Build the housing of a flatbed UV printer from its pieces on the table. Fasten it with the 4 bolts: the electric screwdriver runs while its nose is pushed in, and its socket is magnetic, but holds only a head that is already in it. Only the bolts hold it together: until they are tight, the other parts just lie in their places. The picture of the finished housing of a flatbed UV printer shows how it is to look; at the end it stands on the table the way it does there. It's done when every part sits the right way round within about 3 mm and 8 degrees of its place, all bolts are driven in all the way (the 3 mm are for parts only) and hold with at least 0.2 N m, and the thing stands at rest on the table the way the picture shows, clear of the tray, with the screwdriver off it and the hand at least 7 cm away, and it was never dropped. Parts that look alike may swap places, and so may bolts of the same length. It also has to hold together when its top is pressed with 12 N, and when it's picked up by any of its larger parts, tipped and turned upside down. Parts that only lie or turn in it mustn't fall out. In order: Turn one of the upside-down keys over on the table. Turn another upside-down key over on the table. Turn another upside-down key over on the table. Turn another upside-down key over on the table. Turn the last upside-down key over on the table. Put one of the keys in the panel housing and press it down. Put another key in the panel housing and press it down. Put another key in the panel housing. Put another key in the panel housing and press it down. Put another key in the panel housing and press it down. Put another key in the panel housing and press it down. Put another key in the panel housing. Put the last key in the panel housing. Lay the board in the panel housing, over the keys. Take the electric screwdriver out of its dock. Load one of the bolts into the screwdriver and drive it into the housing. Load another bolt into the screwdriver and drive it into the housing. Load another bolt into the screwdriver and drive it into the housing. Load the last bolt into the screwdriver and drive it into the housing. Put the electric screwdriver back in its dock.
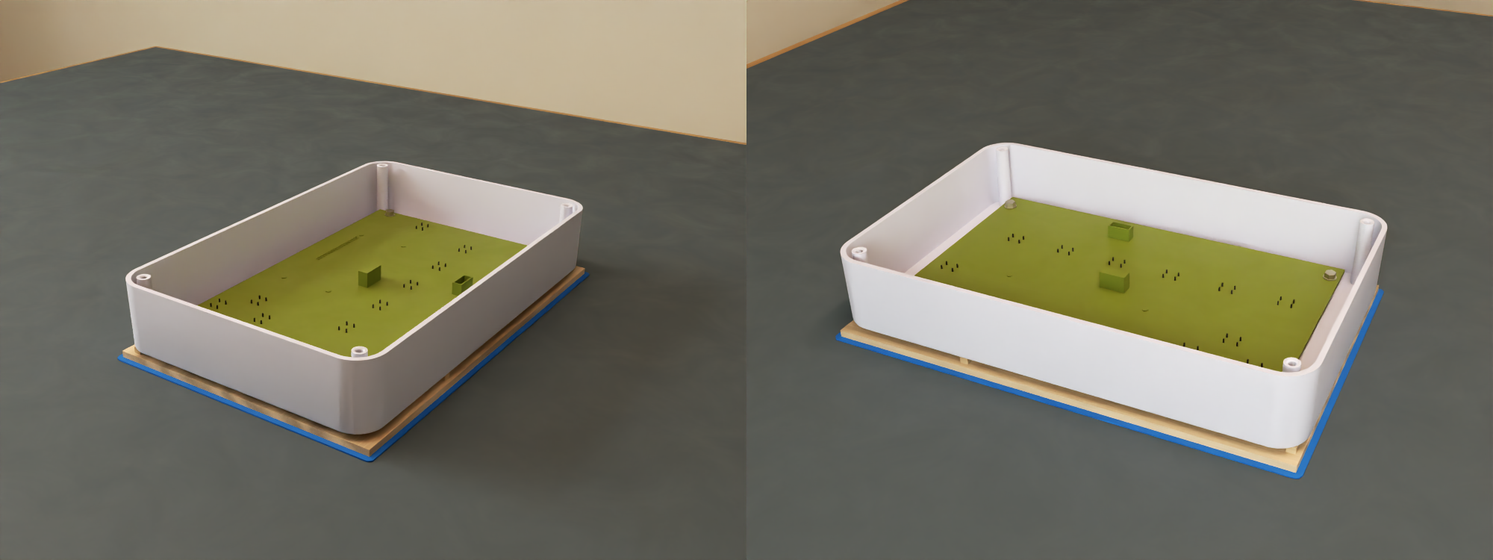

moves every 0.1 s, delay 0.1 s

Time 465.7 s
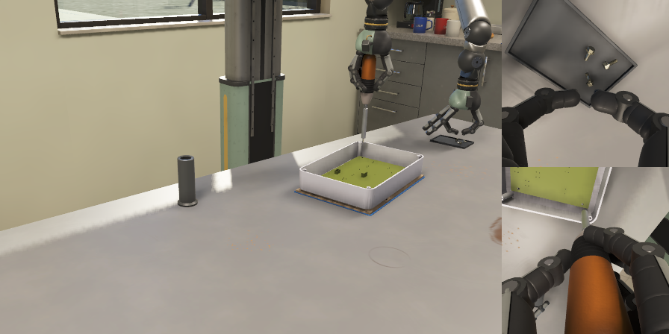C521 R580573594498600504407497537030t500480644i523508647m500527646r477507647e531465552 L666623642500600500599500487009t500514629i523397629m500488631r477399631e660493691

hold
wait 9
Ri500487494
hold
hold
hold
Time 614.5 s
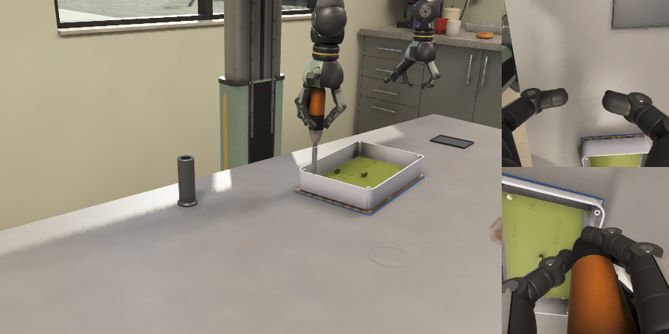C521 R541585545496600503407495537029t500481644i523506646m500528645r477505646e482471537 L632588655500600500565500424030t500524629i523397629m500477631r477399630e662476710

R500499504
R498499503
R496498502
R496498500
R497498497
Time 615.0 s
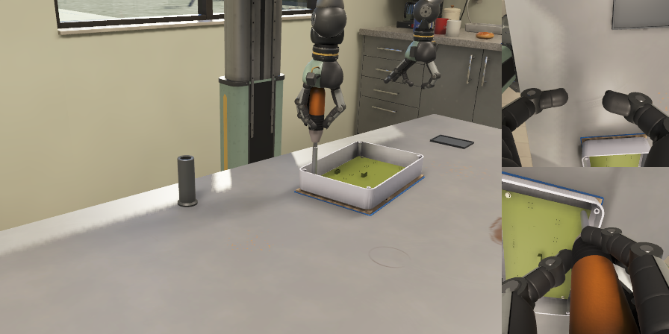C521 R540585546496600503407495536029t500481644i523506646m500528645r477505646e482472537 L632588654500600500565500424030t500524629i523397629m500477631r477399630e662476710

R499499497
R501499499
R502498501
R500498502
hold
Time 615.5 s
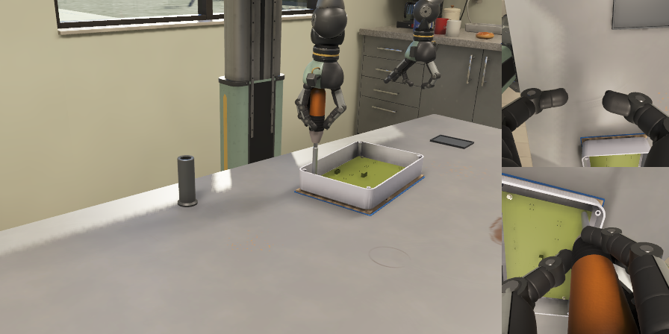C521 R541585545496600503407495537029t500481644i523506646m500528645r477505646e483472537 L632588654500600500565500424030t500524629i523397629m500477631r477399630e662476710

R498499502
hold
hold
hold
hold
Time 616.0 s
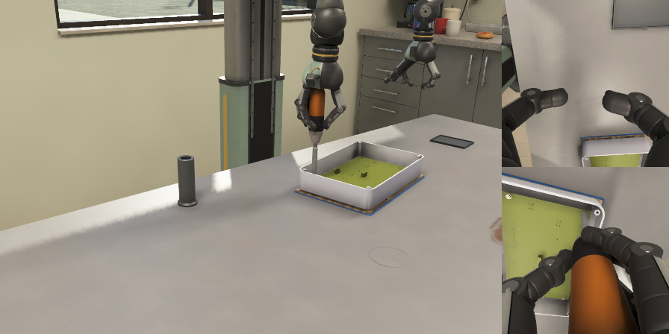C521 R541585545496600503407495537029t500481644i523506646m500528645r477505646e482472537 L632588654500600500565500424030t500524629i523397629m500477631r477399630e662476710

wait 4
Ri500492497
hold
hold
R499499501
R499501501
R499503501
